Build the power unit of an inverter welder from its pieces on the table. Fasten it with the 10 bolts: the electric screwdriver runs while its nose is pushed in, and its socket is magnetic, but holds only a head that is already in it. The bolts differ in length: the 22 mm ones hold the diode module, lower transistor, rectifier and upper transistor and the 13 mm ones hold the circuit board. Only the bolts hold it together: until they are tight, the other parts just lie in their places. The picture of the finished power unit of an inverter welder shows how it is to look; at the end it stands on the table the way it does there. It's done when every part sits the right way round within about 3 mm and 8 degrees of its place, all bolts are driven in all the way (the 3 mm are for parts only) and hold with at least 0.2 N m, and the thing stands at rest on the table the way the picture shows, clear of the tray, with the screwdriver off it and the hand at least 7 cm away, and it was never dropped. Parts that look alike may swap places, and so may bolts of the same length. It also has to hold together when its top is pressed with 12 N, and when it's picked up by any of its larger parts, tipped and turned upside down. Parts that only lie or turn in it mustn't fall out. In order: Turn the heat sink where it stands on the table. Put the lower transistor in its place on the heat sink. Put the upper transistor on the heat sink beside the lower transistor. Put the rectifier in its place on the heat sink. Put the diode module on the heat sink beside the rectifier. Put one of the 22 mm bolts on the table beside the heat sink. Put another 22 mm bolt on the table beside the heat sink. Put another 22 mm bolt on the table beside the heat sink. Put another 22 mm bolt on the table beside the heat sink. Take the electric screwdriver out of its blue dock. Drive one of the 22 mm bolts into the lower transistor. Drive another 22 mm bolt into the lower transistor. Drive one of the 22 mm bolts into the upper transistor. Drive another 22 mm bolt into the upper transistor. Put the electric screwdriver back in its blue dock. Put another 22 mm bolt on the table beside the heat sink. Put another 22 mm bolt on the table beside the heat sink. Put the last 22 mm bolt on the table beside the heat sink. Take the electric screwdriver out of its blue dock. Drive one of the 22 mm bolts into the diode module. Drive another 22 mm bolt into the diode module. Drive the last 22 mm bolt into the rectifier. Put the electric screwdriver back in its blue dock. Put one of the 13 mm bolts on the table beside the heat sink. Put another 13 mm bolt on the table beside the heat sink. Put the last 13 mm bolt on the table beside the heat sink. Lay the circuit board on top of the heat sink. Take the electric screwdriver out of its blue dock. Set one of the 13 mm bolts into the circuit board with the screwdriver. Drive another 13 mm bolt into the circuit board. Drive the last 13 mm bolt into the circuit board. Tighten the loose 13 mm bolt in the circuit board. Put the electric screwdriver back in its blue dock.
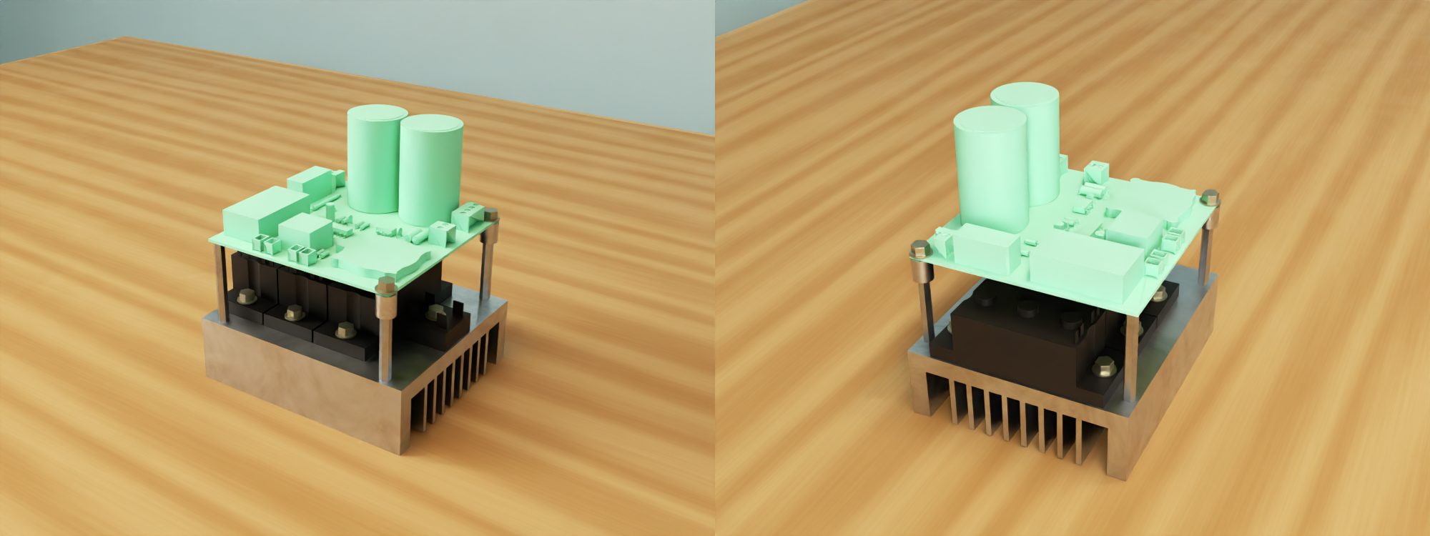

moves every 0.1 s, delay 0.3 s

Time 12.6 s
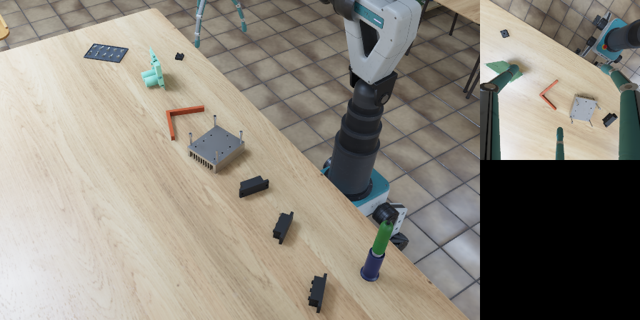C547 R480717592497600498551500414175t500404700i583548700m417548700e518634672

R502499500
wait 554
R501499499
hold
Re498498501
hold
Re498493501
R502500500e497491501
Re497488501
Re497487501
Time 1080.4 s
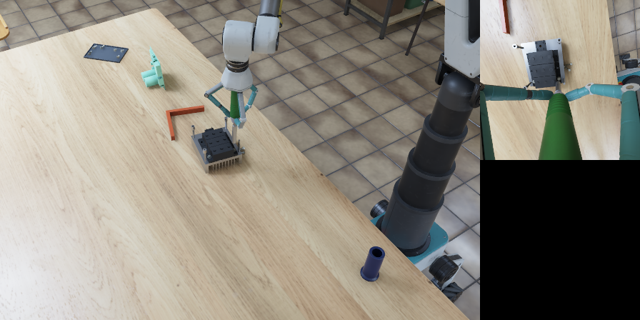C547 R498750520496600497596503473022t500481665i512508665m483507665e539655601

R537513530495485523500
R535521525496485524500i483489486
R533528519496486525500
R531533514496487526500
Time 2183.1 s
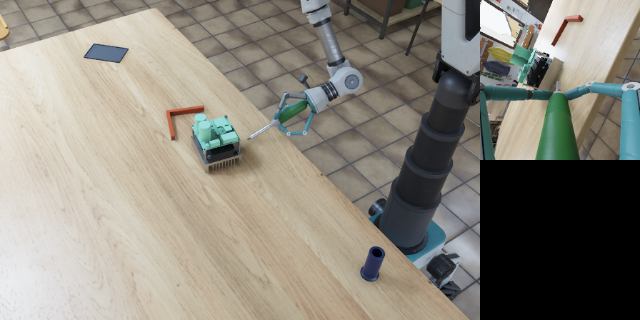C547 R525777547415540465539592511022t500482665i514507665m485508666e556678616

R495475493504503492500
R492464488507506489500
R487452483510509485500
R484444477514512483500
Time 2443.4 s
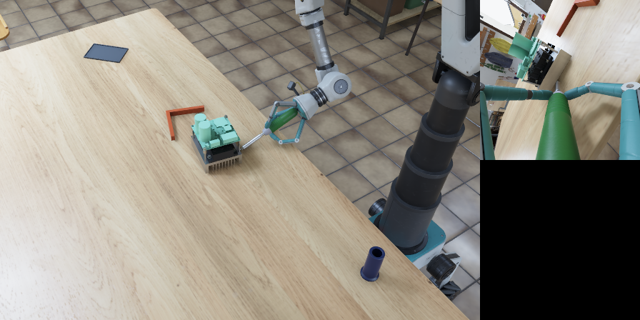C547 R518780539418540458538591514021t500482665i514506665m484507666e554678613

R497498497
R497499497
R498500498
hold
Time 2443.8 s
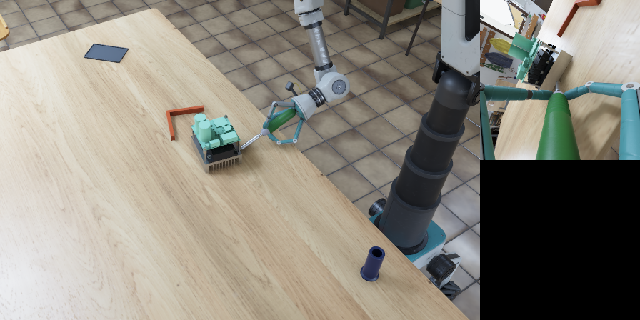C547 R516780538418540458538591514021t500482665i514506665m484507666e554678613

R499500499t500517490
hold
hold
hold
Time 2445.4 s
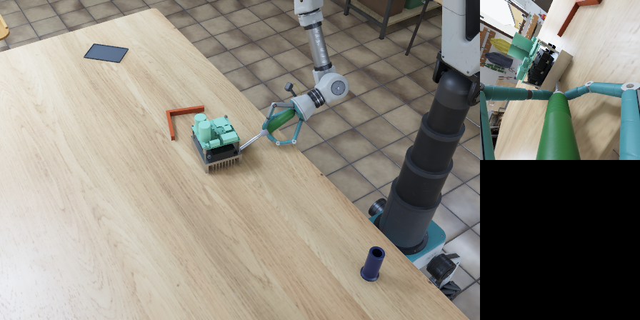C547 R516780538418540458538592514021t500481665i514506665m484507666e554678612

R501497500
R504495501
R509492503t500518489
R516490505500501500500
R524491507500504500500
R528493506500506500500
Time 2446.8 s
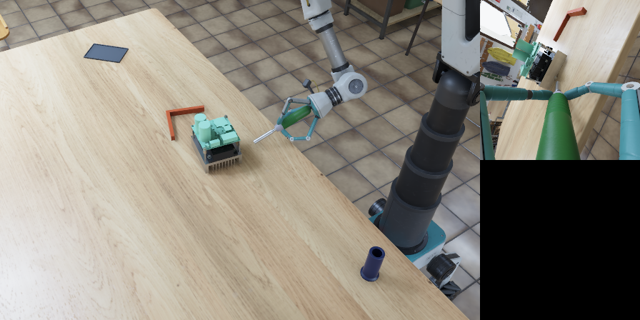C547 R527777542415540466539592510021t500482665i514506665m484507666e557682613

hold
hold
hold
hold
hold
hold
hold
hold
hold
hold
hold
hold
hold
hold
hold
hold
hold
hold
hold
hold
hold
hold
hold
hold
hold
hold
hold
hold
hold
hold
hold
hold
hold
hold
hold
hold
hold
hold
hold
hold
hold
hold
hold
hold
hold
hold
hold
Ri482489486
hold
hold
hold
hold
hold
hold
hold
hold
hold
hold
hold
hold
hold
hold
hold
hold
Rt500517490
hold
hold
hold
hold
hold
Ri482488486
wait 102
Rm520487485
hold
hold
hold
hold
hold
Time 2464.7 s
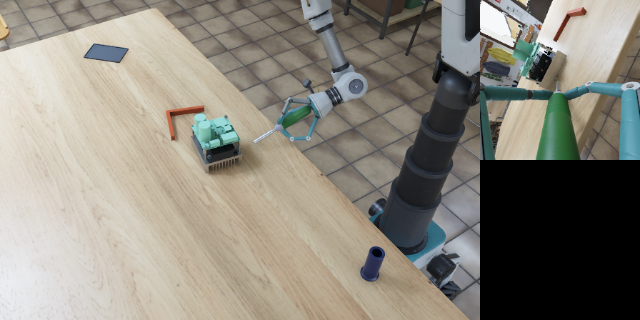C547 R527777542415540466539592510021t500482665i514506665m484507666e557682613

hold
hold
hold
hold
Rm520486485
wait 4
R500498499
R497499500500497499500
R492500501500494499500
R485501503500490499500
R480502504501487499500
R478502504500486500500
R479503504500487500500
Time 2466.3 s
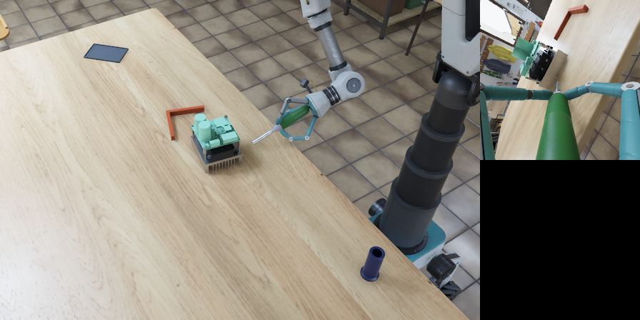C547 R526778541416540463539591511021t500482665i514506665m484507666e557681614

R483502501500490500500
R487501498
R492500496
R495499496
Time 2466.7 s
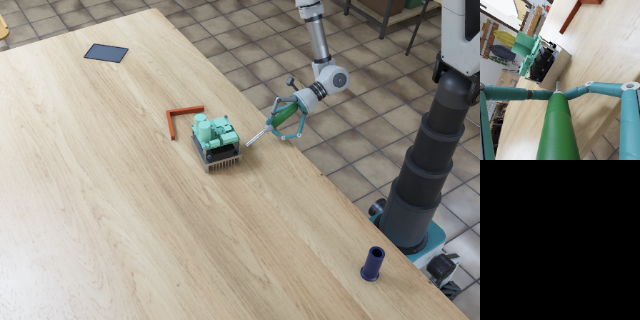C547 R519779542423540450536592517021t500482665i514506665m484507666e555675617

R498499497
hold
Ri481489486
R501498500
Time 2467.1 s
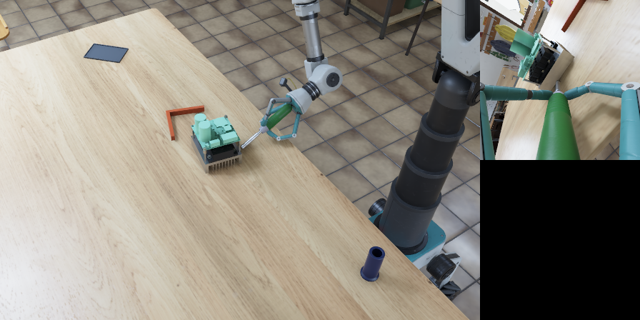C547 R516780541425540448536592518021t500482665i514506665m484507666e554673617

hold
hold
hold
hold
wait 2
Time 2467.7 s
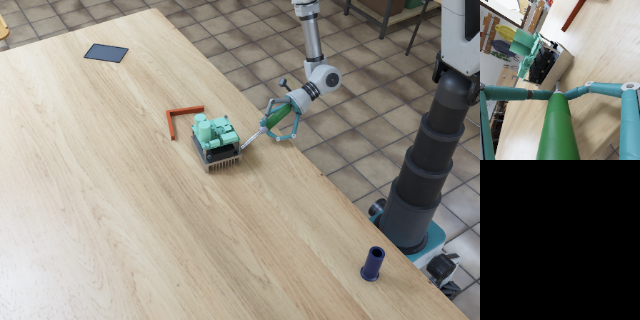C547 R515780541425540448536592518021t500482665i514506665m484508666e554673617

hold
hold
hold
hold
hold
hold
hold
hold
hold
hold
hold
hold
hold
hold
hold
hold
hold
hold
hold
hold
hold
hold
hold
hold
hold
hold
hold
hold
hold
hold
hold
hold
hold
hold
hold
Rm520487485
hold
Ri481488485
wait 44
Ri481489485
hold
R501498499
R500498499
R499498498
R499498498e497498497
R499499498
R499499498
R499500498
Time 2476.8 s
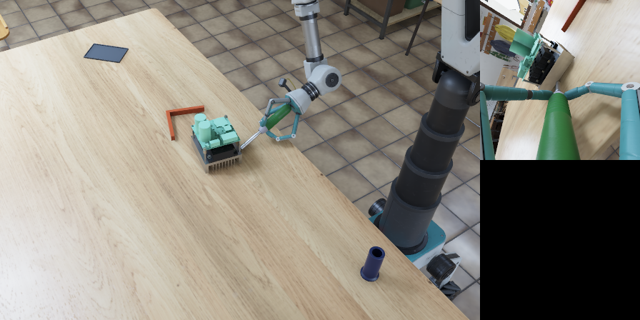C547 R515780540425540448536592518021t500482665i513506665m484508666e554673617

R499500498
R498500498
hold
hold
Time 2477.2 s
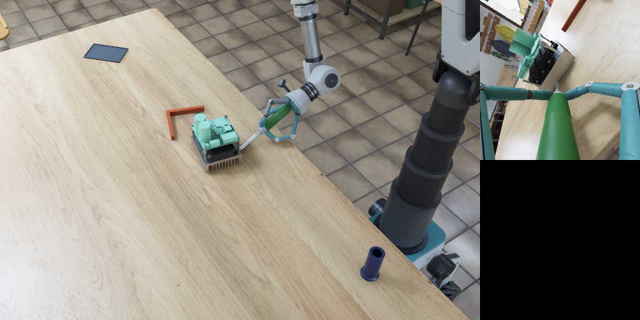C547 R515780540425540448536592518021t500482665i513506665m484507666e553673616

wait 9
R498500497
R497500497
R496501496
hold
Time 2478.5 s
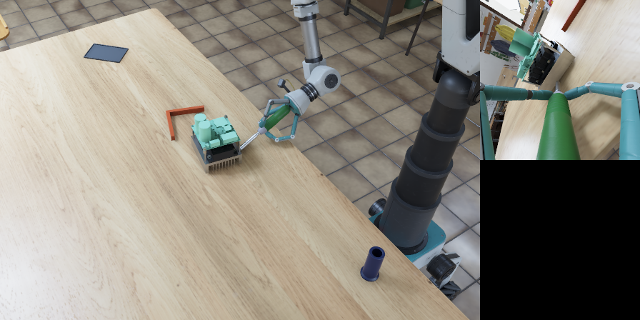C547 R514780540425540448536592518021t500482665i513506665m484507666e553673615

hold
hold
R498500498
R498499498
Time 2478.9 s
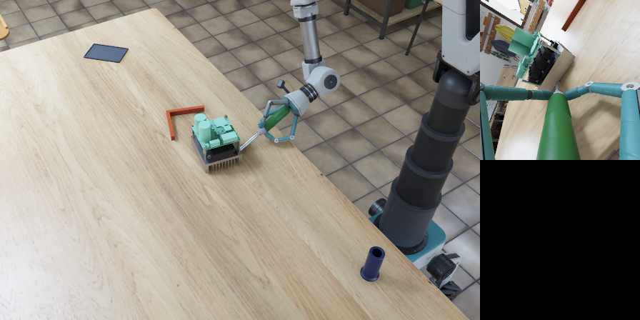C547 R514781539425540448536592518021t500482665i513506665m484507666e553674615

hold
hold
R497498498
hold
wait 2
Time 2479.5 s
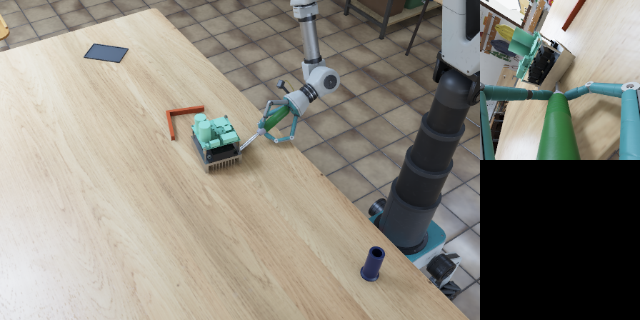C547 R514781539425540448536592518021t500482665i513506664m484507666e553674615

R498499498i482488486
hold
hold
hold
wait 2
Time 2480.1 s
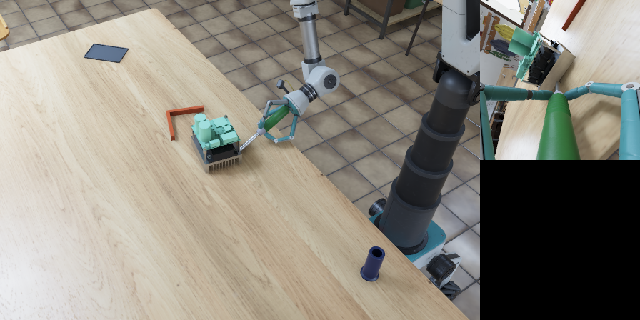C547 R514781539425540448536592518021t500482665i513507665m484507666e553674615

R498498498
R499497499
R501496500
R504494502
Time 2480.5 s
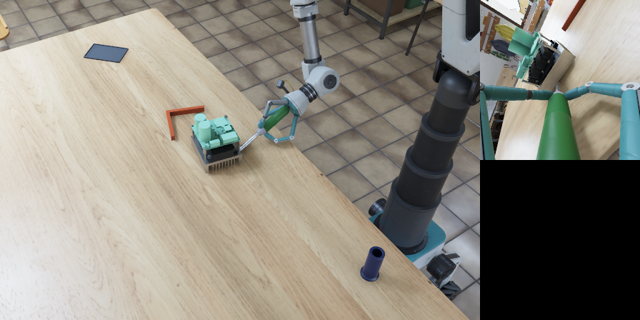C547 R514781539425540448536592518021t500482665i513506665m484507666e553674615

R509492505501501500500
R516489508501502500500
R525490506500507500500
R531493501500513500500
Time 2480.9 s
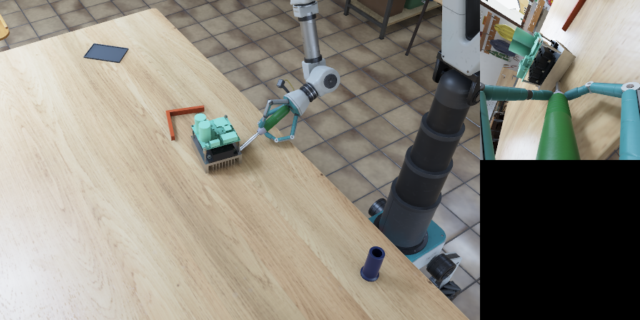C547 R514780539425540448536591518021t500482665i513507665m484508666e553673616

R532496498500516500500
R529497497501516500500
R521497498501511500500
R513498499
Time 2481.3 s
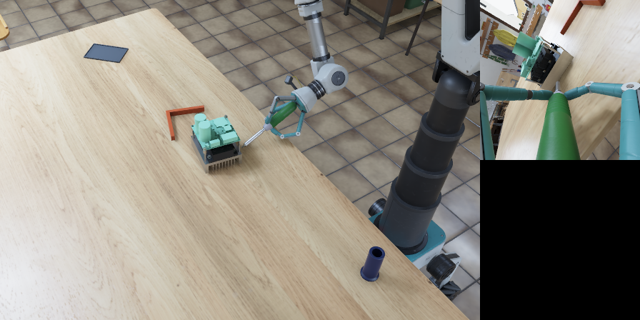C547 R520778542421540453537591516021t500482665i513506665m484508666e555674617

hold
R502499500500501500500
hold
hold
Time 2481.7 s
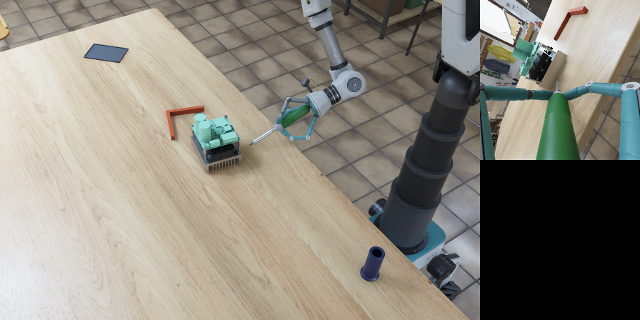C547 R527777542416540465539591511021t500482665i513506665m484508666e557681614

Ri481488485
R501498500
hold
hold
hold
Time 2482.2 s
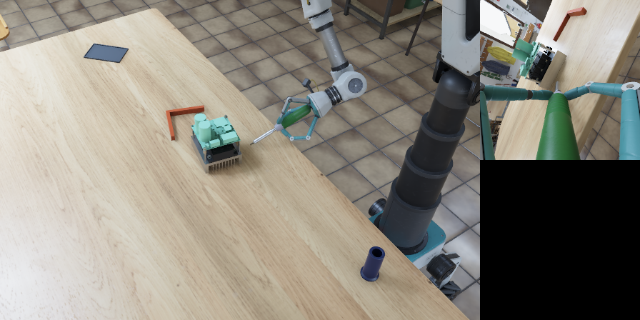C547 R527777542415540465539591511021t500482665i513506665m484508666e557682614

hold
hold
hold
hold
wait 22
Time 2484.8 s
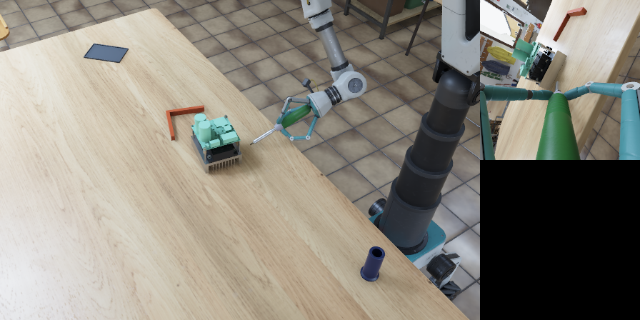C547 R527777542415540465539591511021t500482665i513506665m484508666e557681614

hold
hold
hold
hold
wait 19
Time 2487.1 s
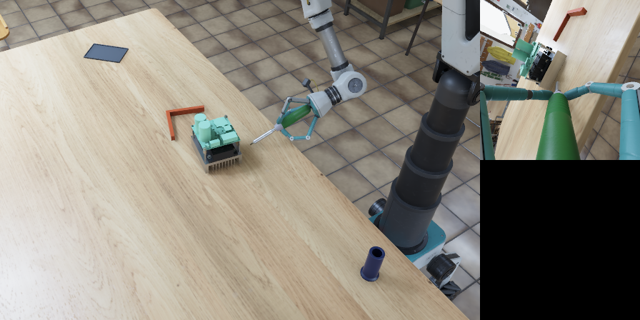C547 R527777542415540465539591511021t500482665i513506665m484508666e557681614

hold
hold
hold
hold
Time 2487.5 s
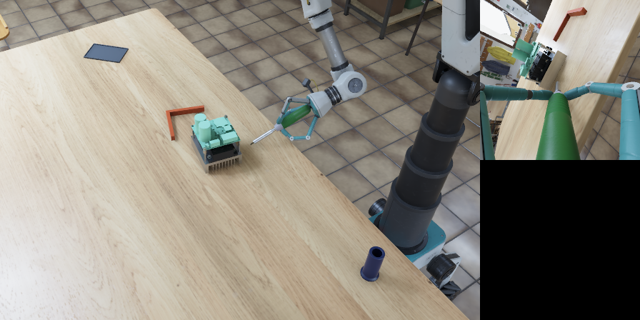C547 R527777542415540465539591511021t500482665i513506665m484508666e557681614

hold
hold
hold
hold
hold
hold
Rm521487485
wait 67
R501496500500500499500
R500491499500500498500i481489485
R497483497502502495500
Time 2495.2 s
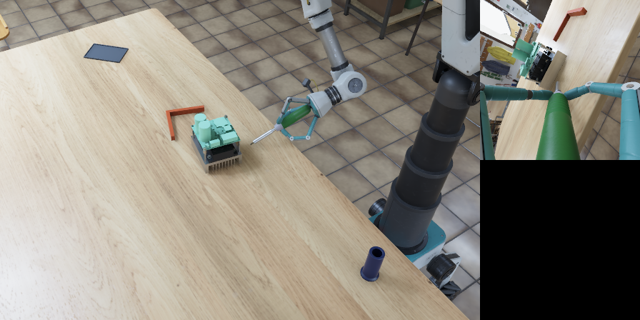C547 R527777542415540465539591511021t500482665i513506665m484508666e557681614

R494474493504504492500e492476510
R490463487507506489500
R487453482511509485500
R484444477514512483500
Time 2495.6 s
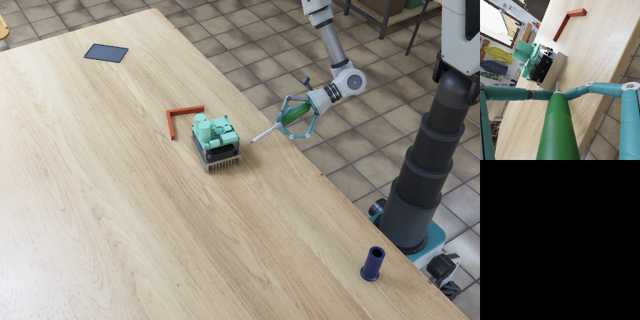C547 R526775542416543467542590511021t500482665i513507665m484508666e557679615

R482440473517514481500
R482439470520515481500
R481440468522515481500e465493458
R480443470521515482500
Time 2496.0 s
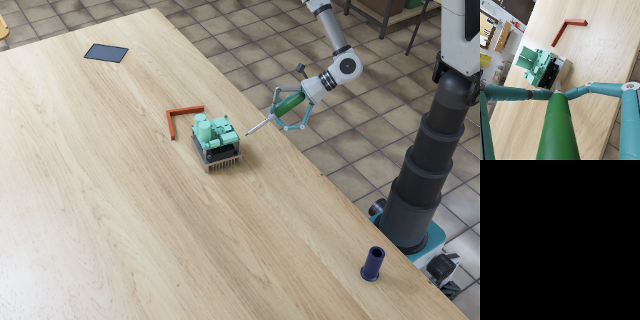C547 R521761537422560483558580516021t500482665i513507665m484508666e553670618

R475448474518514483500
R469455482512513483500
R461463489506513483500
R452472498498512482500
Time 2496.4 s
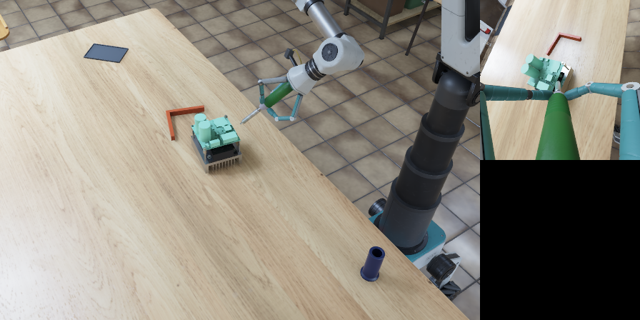C547 R514744530436576511577561520021t500482665i513507664m484508666e543667607

R445480505492511481500
R439485511487511481500
R437487513485511480500
R436488513485512481500
